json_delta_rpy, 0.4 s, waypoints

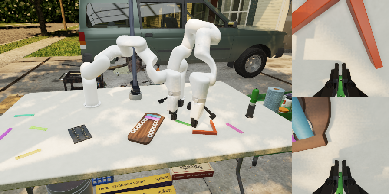R 370 197 786, 4 3 -100, -70 71 0, 7. L 468 292 786, -4 -4 -100, 70 -71 0, 7. Camera 1308 -144 1360, -90 16 -41, 17 99 0

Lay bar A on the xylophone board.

{"right": {"position": {"x": 5.5, "y": 5.3, "z": 2.4}, "grip": 0.10}, "left": {"position": {"x": -6.6, "y": -6.2, "z": -2.3}, "rotation": {"roll": 0.0, "pitch": 0.0, "yaw": -0.1}, "grip": 0.10}}
